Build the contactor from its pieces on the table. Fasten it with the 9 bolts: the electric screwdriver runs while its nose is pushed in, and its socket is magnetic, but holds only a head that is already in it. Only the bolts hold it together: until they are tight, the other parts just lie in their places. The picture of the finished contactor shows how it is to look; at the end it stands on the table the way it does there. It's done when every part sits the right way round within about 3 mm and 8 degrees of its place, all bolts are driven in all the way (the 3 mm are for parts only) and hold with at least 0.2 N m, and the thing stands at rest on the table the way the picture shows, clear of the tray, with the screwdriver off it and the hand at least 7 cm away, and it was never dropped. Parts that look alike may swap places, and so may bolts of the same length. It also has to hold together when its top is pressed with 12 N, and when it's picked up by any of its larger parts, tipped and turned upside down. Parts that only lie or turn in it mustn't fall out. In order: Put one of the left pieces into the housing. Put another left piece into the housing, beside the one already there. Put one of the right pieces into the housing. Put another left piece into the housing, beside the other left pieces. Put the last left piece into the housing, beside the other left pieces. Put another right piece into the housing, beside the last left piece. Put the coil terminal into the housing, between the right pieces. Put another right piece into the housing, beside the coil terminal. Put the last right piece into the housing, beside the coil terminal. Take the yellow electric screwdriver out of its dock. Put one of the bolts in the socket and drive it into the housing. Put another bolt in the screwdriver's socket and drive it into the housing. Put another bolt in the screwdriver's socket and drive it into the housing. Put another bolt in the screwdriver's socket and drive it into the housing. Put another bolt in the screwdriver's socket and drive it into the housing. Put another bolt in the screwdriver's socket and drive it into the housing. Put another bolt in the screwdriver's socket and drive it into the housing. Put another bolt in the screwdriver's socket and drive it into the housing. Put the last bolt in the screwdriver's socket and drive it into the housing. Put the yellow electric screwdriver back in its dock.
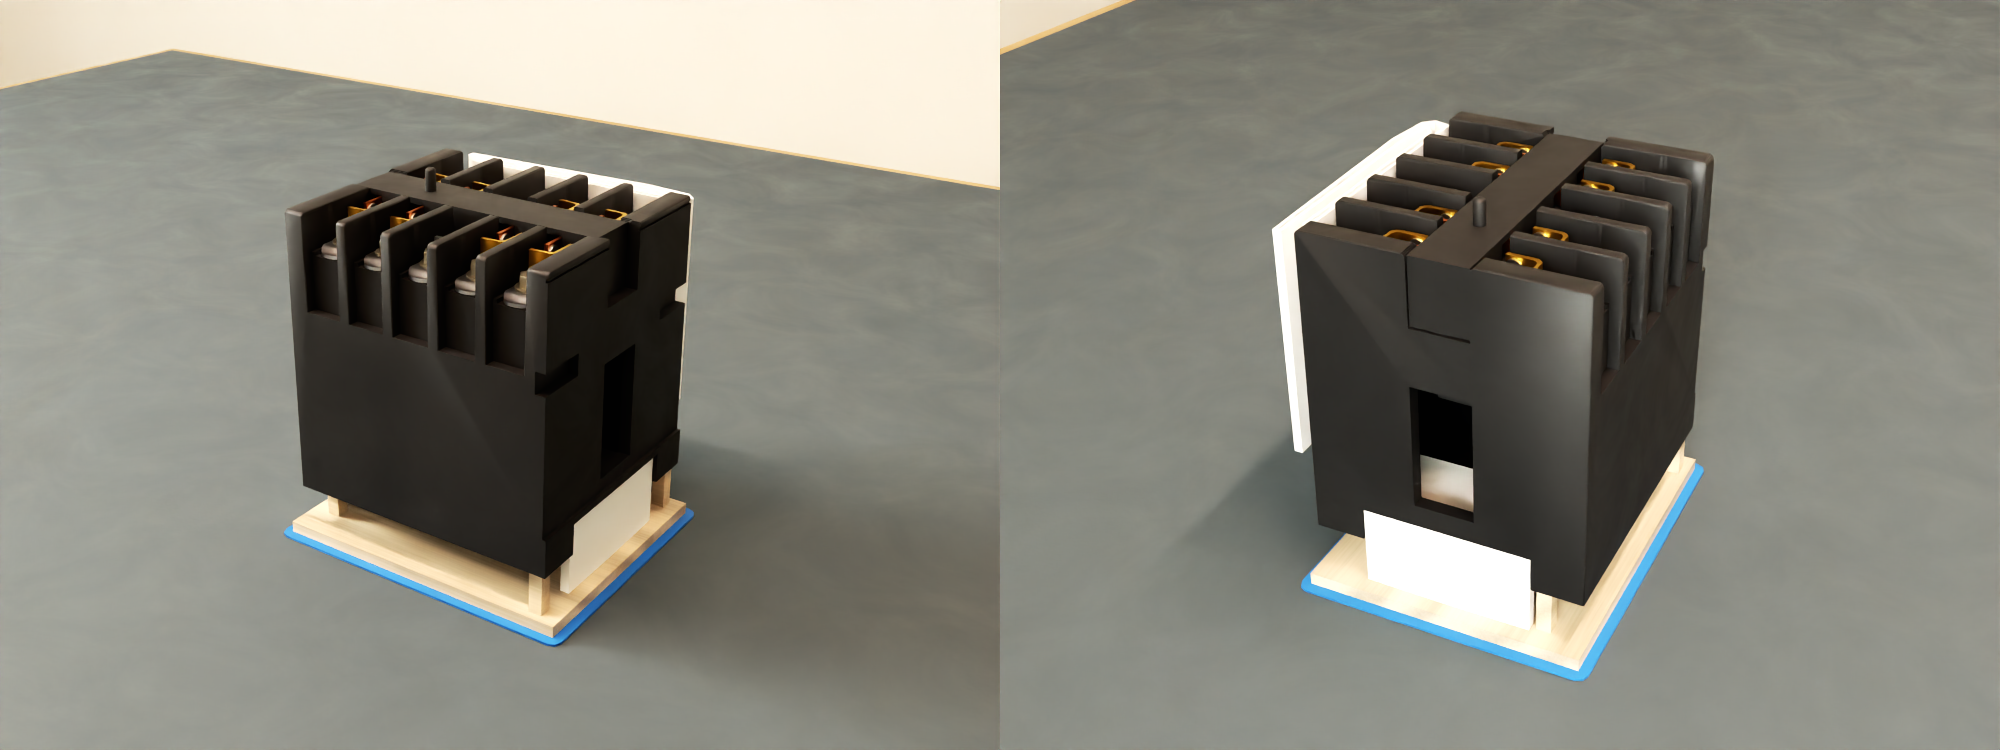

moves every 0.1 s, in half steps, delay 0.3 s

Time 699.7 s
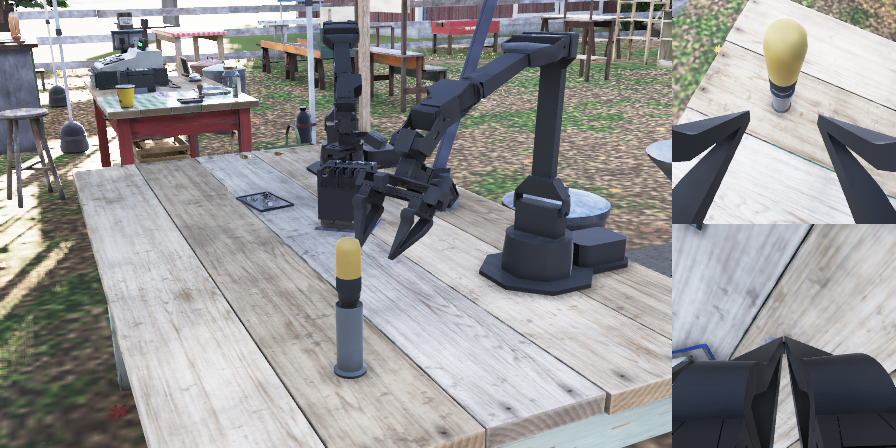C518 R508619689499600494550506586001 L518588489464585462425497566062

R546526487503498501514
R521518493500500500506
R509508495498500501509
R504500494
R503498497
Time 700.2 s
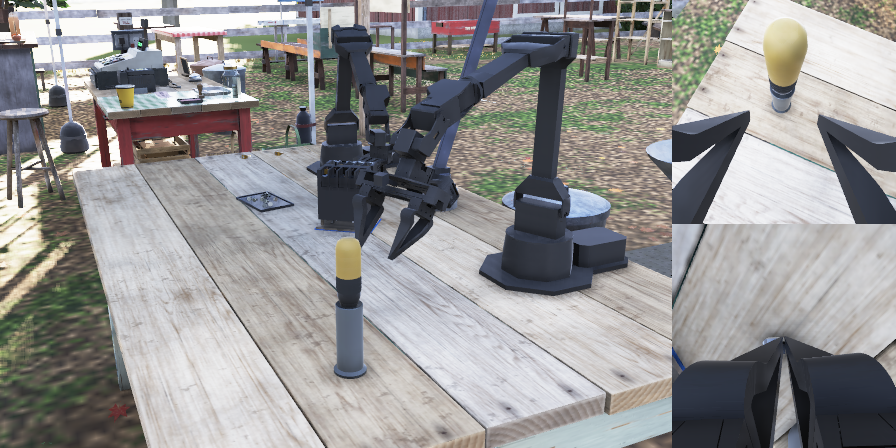C518 R523627688498600499548501588004 L518588489464585462425497566062

hold
hold
hold
hold
hold
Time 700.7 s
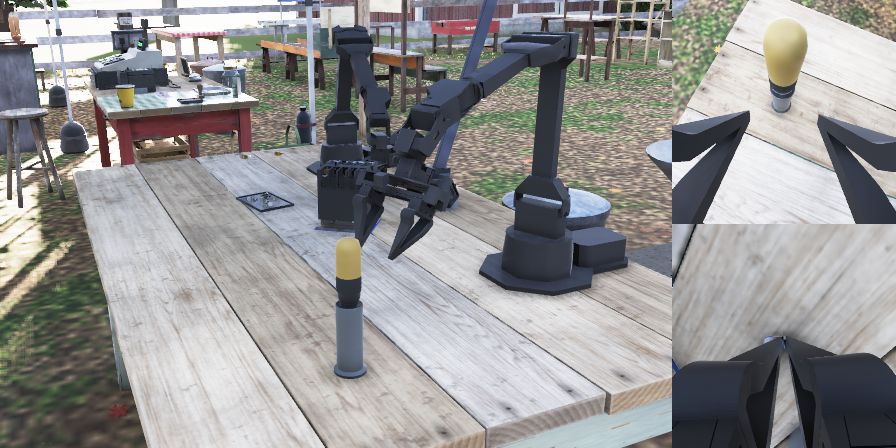C518 R523627687498600499548502588007 L518588489464585462425497566062

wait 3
R504496499498500501505
hold
hold
R504494499499500498497
hold
hold
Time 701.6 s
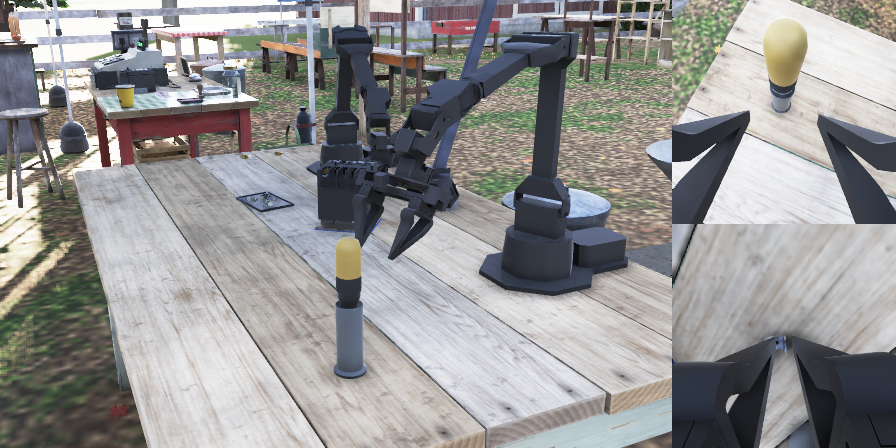C518 R523628687498600499548502587015 L518588489464585462425497566062

hold
R501494497498498501500
hold
hold
hold
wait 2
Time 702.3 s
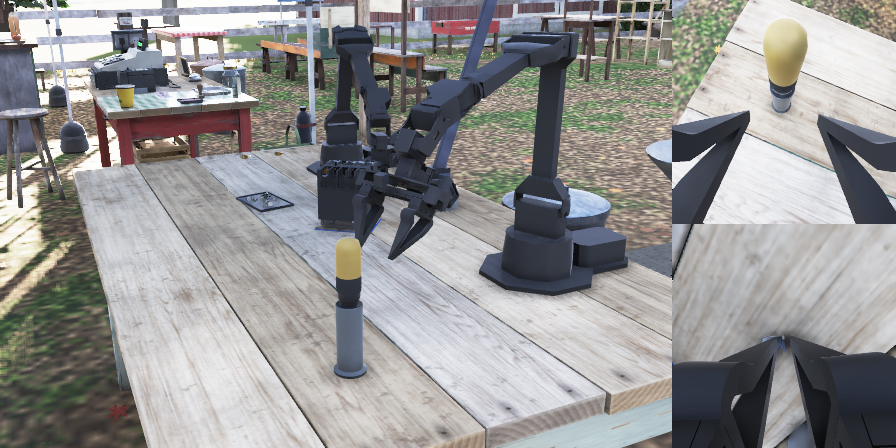C518 R523628688498600499549501587012 L518588489464585462425497566062

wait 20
R504488494
R505470490493498498500
R501452483
R484434478489500498500
R459424478489502498505
R419430485
R386444494491506497500
R365458506491508499500
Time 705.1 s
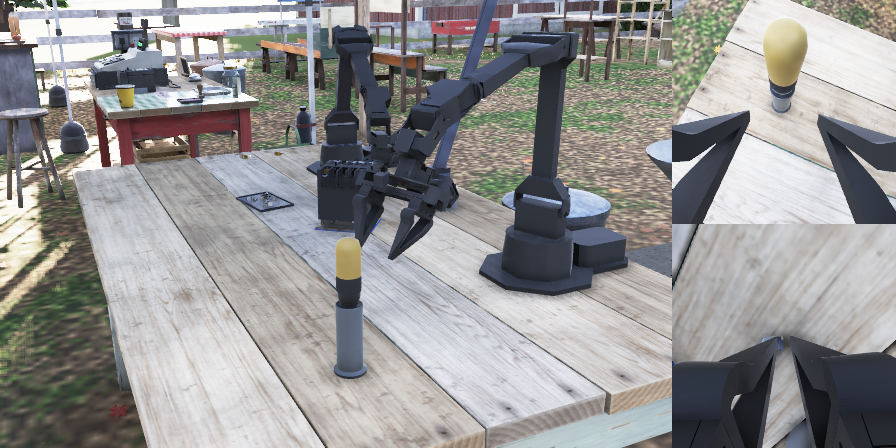C518 R522625688498600500548501588012 L518588489464585462425497566062

R356468517494510500500
R357474525
R357474533494508500503
R359476539
R360478549494508502504
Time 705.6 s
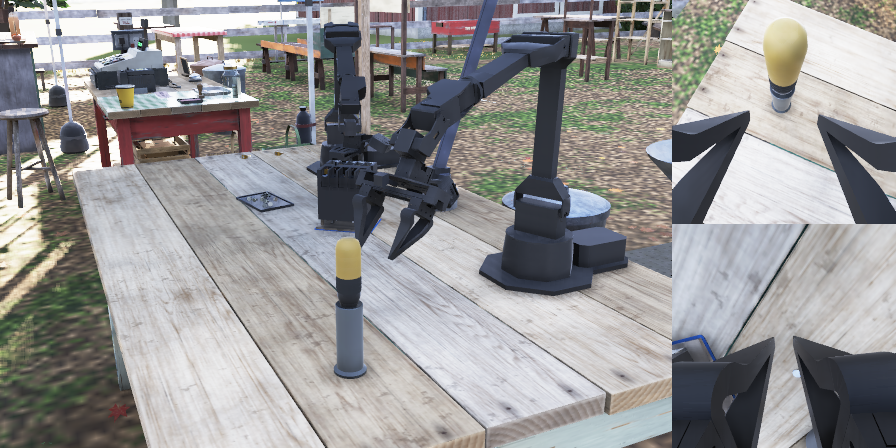C518 R500619689499600498551503586017 L518588489464585462425497566062

R365482558494508502500
R371482569494508502500
R374484578494508502500
R379484587495510504504
R385484591495510504500
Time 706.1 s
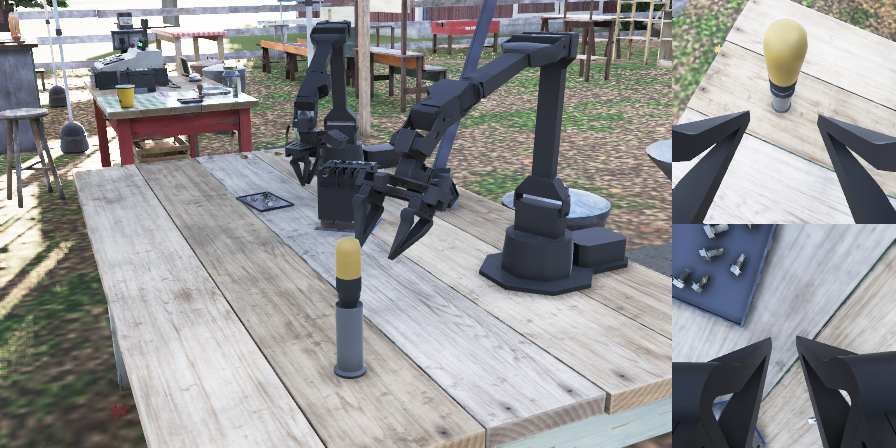C518 R473618698498600498554503584022 L518588489464585462425497566062

R393484595495508504503
R399482602495508504500
R404482610495508504500
R409482617497510505500
R413484624497510505505
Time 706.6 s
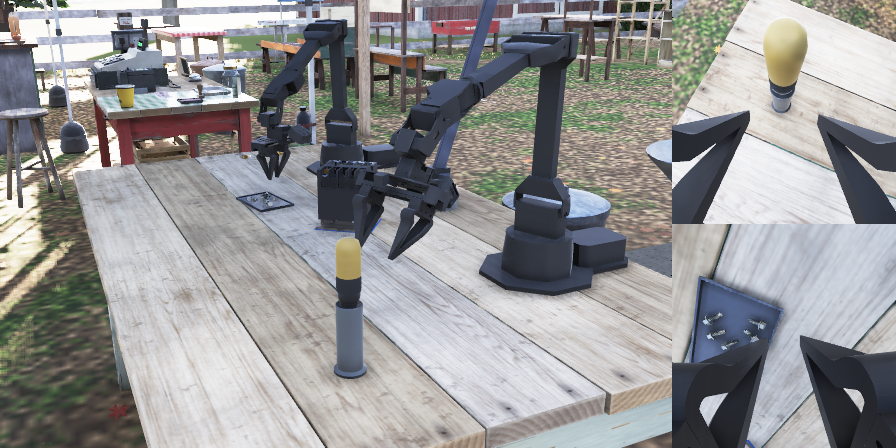C518 R450618716498600498557503582029 L518588489464585462425497566062

R420484626497510505500
R428484630497510505500
R440484634498510507500
R447484638498510507505
R457486641498510507500
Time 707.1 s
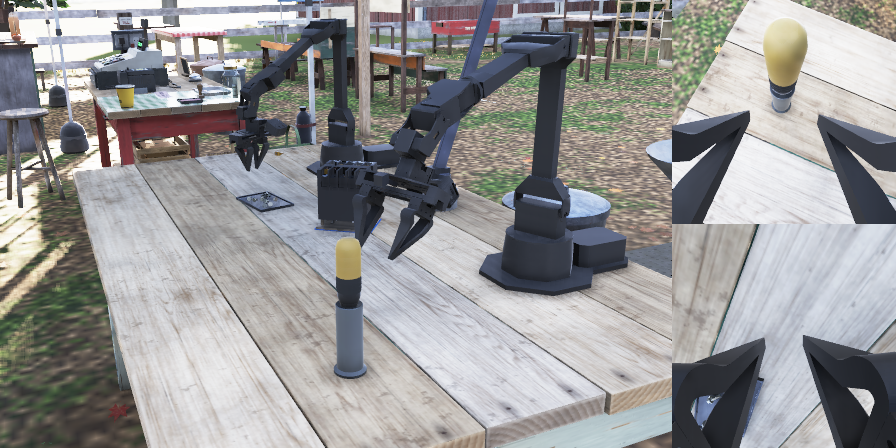C518 R433617739497600498561503579034 L518588489464585462425497566062

R463488646500510506500
R473490646500510506500
R482490646500510506503
R490488647503510508500
R497486647503510508500
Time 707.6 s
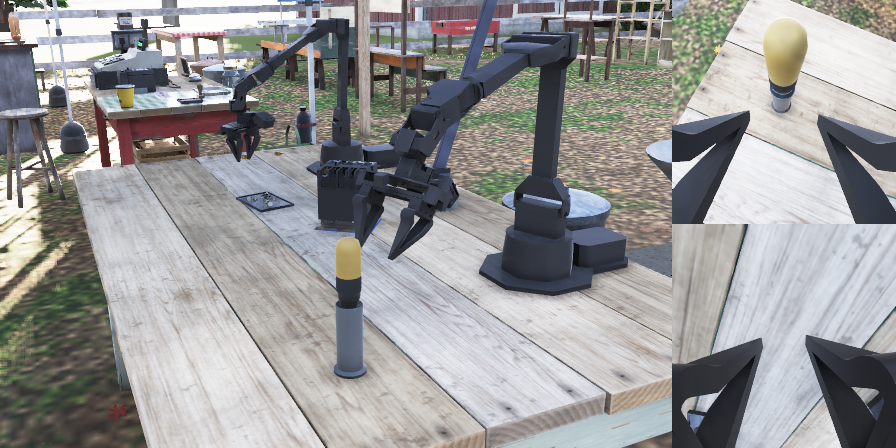C518 R424616767496600498565504576039 L518588489464585462425497566062

R506488648503510508500
R514488649504510505500
R523488650504510505500
R531488650504510505500
R539484647504510505500
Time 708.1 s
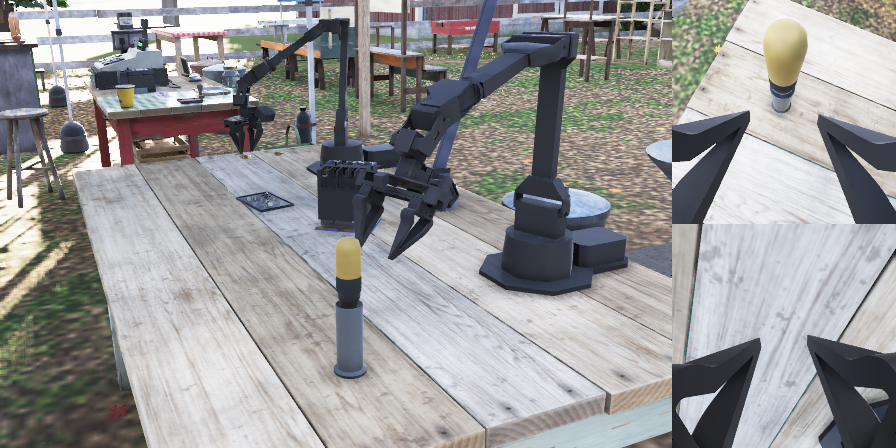C518 R423616795494600500569504572042 L518588489464585462425497566062

R546484643504510505500
R555484633506510504500
R559486617
R551488595505508503500
R534488569
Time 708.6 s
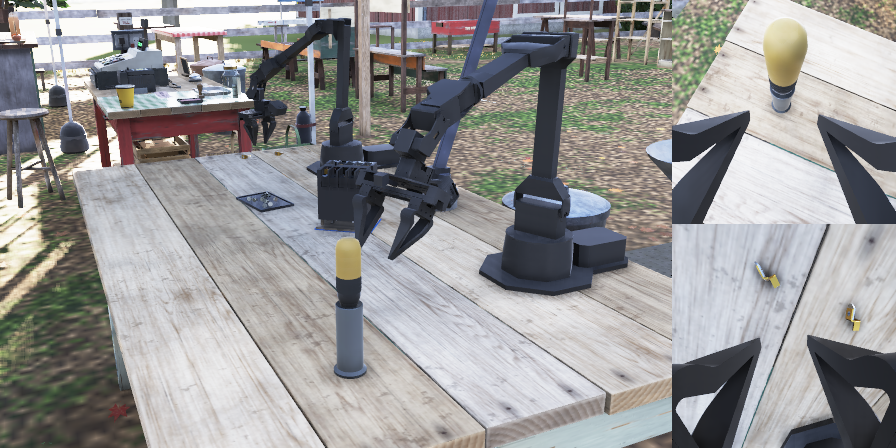C518 R432616823494600502573504568042 L518588489464585462425497566062

R516488541
R502488525
hold
hold
hold
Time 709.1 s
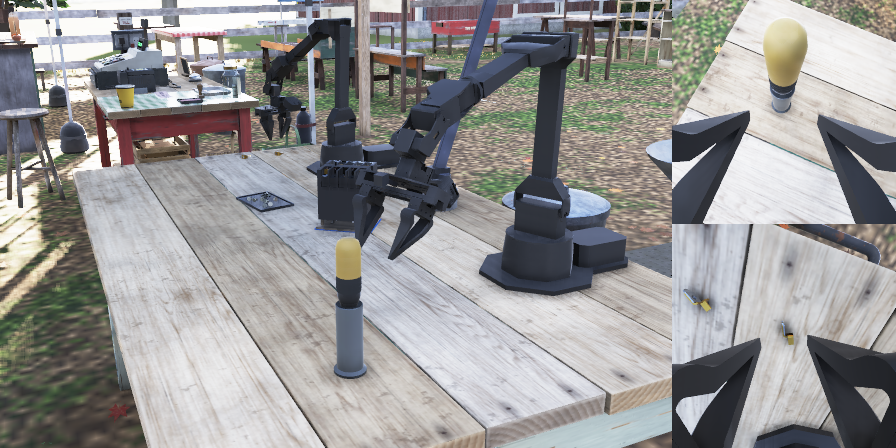C518 R441615837494600503576503565042 L518588489464585462425497566062

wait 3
L497470503496500506500
L497454516492502509497
L492440539492506513507
L485432568491510516505
L478448598494516515500
L473470621498522511505
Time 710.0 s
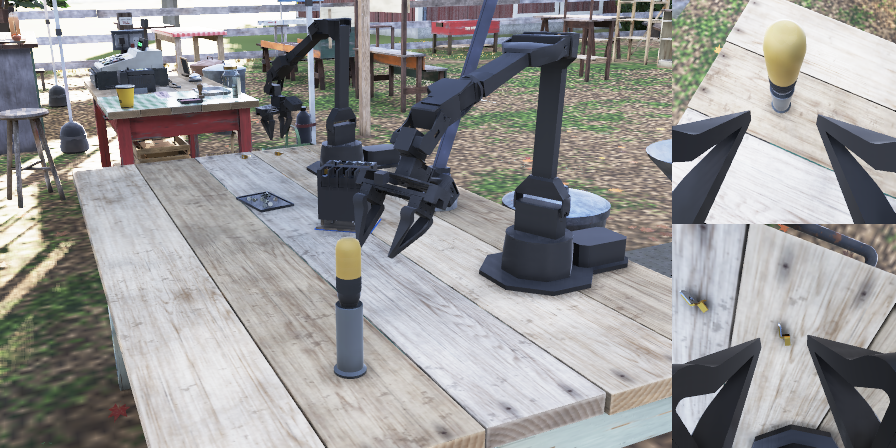C518 R441615838494600503575503566042 L518586491463584461425497566059

L473490634500526506500
L475502637504526505495
L480508640505528503500
L484512640507528502496
L489514643508530499500
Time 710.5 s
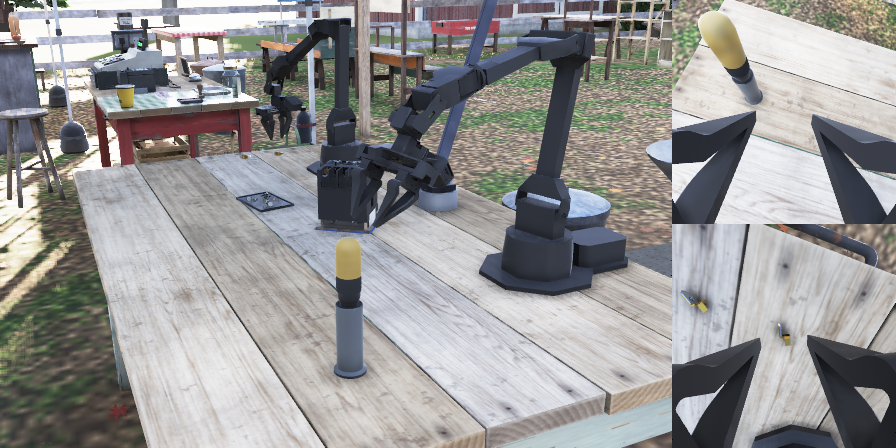C518 R441615838494600503575503566042 L513583512454583468435494576046

L494514644508530499494
L499512646508530497500
L499510646508532497495
L495504647507532496500
L488500646507534496495
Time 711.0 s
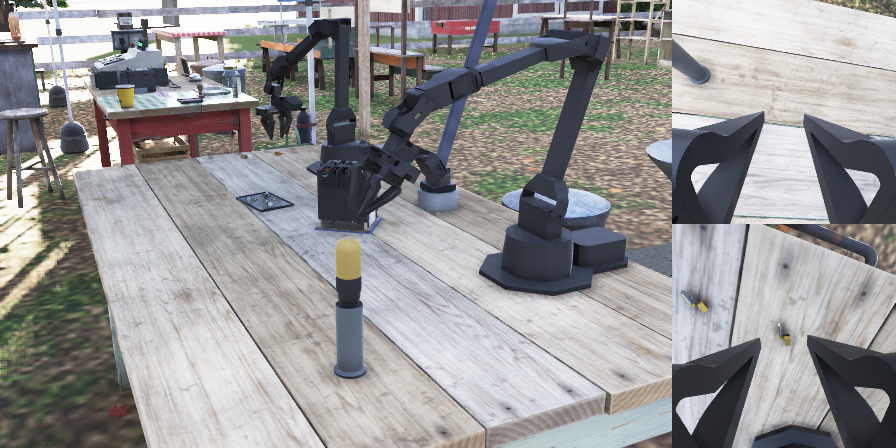C518 R441615838494600503575503566042 L511588540451586482451490586036

L483494645507534496500
L481490644507534496494
L476484643507532496500
L471476647505532496496
L470470647505532496500
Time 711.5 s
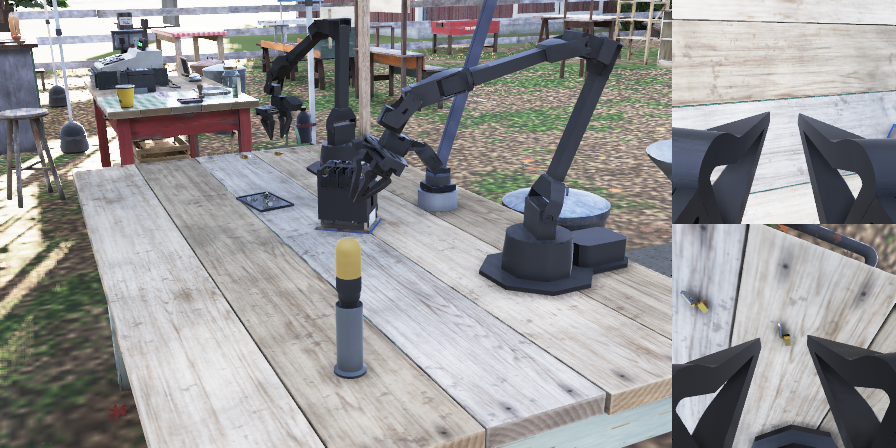C518 R441615838494600503575503566042 L509591568454589498470487595020

L468466650503530497496
L470464647503528497500
L472462649503528497500
L475462650503526497500
L476464654503524497500
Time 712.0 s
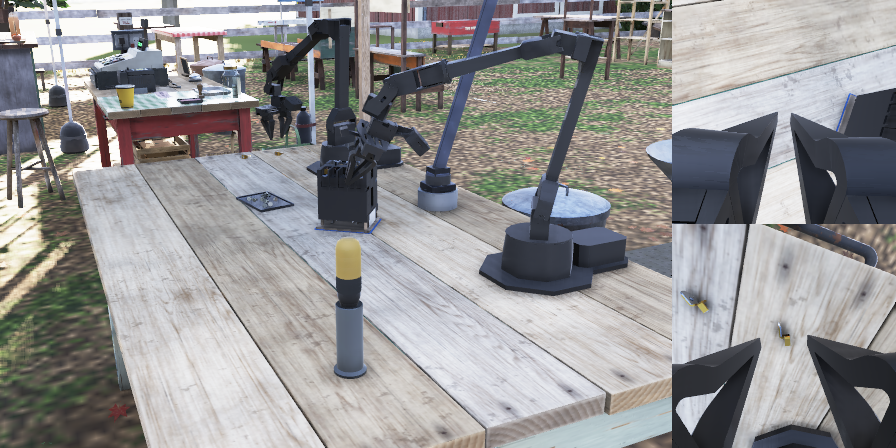C518 R441615838494600503575503566042 L505589596461591509490486598012

L481468656503524497500
L487468656502524499503
L493468654502522499500
L501468654502520499500
L509470653504520499495
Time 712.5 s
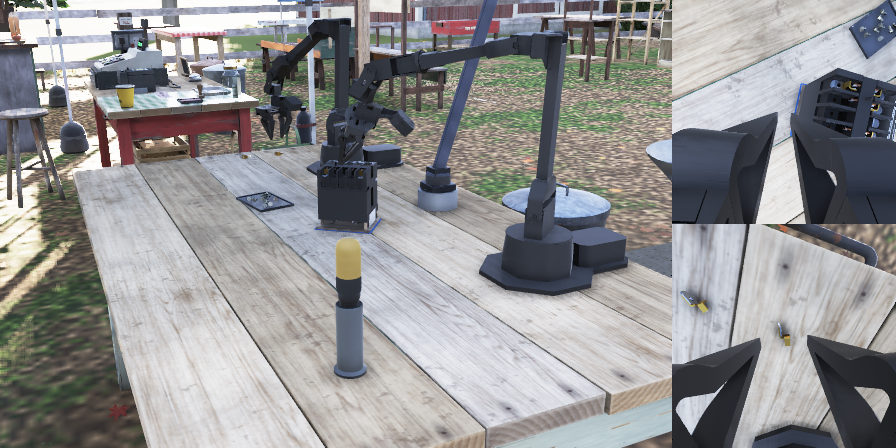C518 R441615838494600503575503566042 L502586625468593516506485599012

L518472652504520499500
L525476650504520499500
L533480649504520499500
L540494643501520497500
L543508633499518496500
